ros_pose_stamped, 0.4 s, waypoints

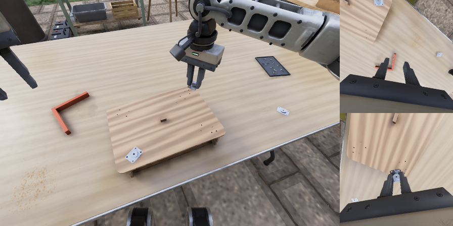R 479 -75 126, -1 0 -100, 52 85 -1, 18. L 330 290 244, 0 0 -100, -64 76 0, 39. Base. Head 0 52. Camera 115 0 438, 62 0 -79, 0 -100 0
right_pose: {position: {x: 0.4792, y: -0.0750, z: 0.1257}, orientation: {x: -0.271, y: -0.963, z: 0.001, w: 0.006}}
right_gripper: {position: 0.0182}
left_pose: {position: {x: 0.3302, y: 0.2901, z: 0.2436}, orientation: {x: 0.343, y: -0.939, z: -0.001, w: 0.001}}
left_gripper: {position: 0.0392}
base: {forward: 0.0000, left: 0.0000, turn_left: 0.000}
head: {pan: 0.000, tilt: 0.907}

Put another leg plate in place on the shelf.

right_pose: {position: {x: 0.4869, y: -0.0516, z: 0.0976}, orientation: {x: -0.301, y: -0.953, z: 0.000, w: 0.005}}
right_gripper: {position: 0.0000}
left_pose: {position: {x: 0.3301, y: 0.2900, z: 0.2436}, orientation: {x: 0.343, y: -0.939, z: -0.001, w: 0.001}}
base: {forward: 0.0000, left: 0.0001, turn_left: 0.000}
head: {pan: -0.002, tilt: 0.907}
